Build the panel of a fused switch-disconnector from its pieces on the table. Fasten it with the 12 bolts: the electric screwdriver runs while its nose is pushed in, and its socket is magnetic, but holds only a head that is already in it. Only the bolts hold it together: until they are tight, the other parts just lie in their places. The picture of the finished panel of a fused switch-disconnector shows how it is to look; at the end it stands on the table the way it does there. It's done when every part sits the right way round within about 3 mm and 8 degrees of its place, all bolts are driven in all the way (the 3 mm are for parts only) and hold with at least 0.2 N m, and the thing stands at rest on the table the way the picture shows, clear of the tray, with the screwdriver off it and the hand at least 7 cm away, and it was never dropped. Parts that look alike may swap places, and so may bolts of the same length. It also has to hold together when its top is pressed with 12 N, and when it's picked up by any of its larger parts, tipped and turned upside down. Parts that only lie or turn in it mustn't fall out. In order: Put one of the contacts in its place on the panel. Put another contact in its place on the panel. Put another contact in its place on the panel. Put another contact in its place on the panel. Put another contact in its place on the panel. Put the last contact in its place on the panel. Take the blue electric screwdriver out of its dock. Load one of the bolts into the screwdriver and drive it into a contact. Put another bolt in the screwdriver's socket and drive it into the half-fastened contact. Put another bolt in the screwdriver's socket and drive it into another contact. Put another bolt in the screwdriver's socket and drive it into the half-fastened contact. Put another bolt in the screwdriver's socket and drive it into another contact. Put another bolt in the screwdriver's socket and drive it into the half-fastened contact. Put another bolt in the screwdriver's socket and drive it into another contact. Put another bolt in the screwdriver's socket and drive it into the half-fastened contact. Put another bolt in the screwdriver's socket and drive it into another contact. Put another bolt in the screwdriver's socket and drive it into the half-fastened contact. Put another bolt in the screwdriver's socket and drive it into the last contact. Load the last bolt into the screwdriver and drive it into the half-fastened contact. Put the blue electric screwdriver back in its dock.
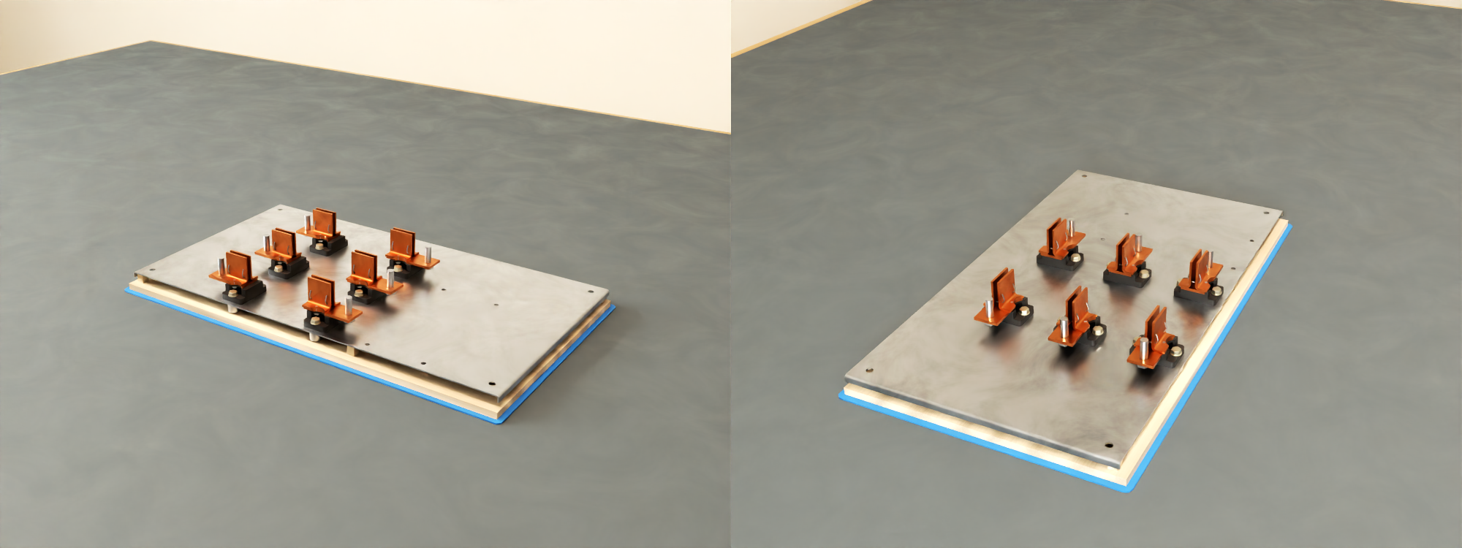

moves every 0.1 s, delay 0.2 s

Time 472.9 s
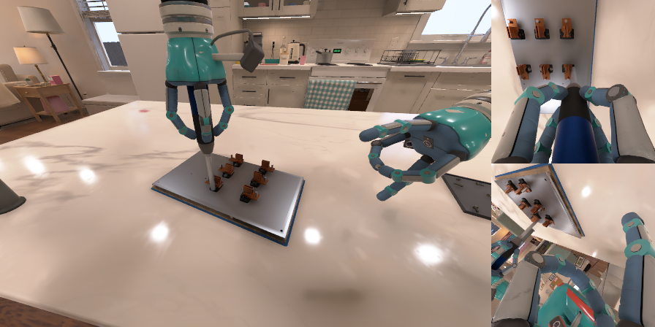C534 R552537302419558490513501401000t500495610i575500622m500506610r424500622e616527241 L483526316501600500532500405023t500519622i518500622m500482622r481500622e411471303

hold
L499503499
L499500499
L500495499
L501488499
L504479500499498499500
L511469500498496495500
L518468501497494492500
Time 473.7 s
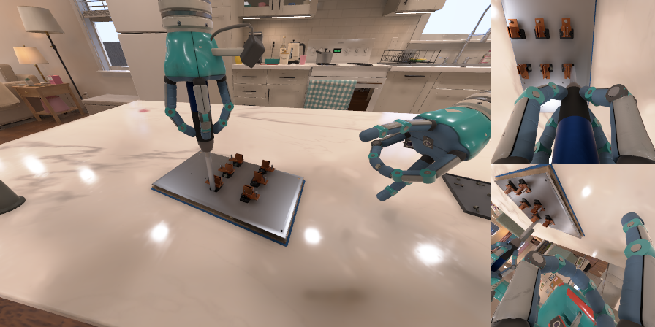C534 R552537302419558490513501401000t500495610i575500622m500506610r424500622e616527241 L483524316501600499533499405023t500519622i518500622m500482622r481500622e412469303

L526472502496491489500
L532476502494488486500
L537478502492487483500
L541479502491486482500
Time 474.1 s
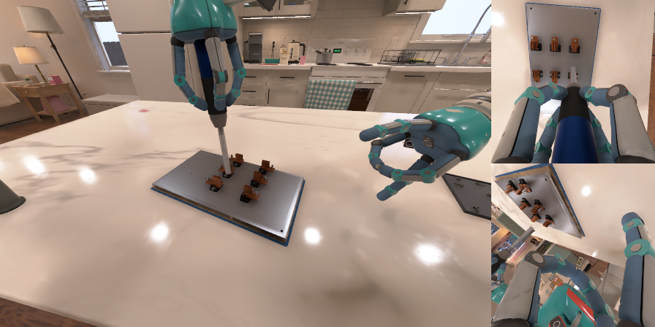C534 R552536302419558490513501401000t500495610i575500622m500506610r424500622e616527241 L492512316514599495542489410023t500519622i518500622m500482622r481500622e415467303

L543481502490485482500
L543482501489486482500
L537485498489488484500t500472481
L531489494491491488500
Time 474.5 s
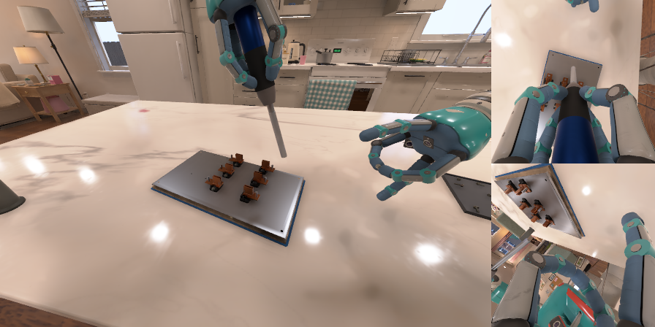C534 R552537302419558490513501401000t500495610i575500622m500506610r424500622e616527241 L511504317541590487554464424023t500519622i518500622m500482622r481500622e422471304

L524495489494494492500
L517498485497496494500
L511501484
L506503486
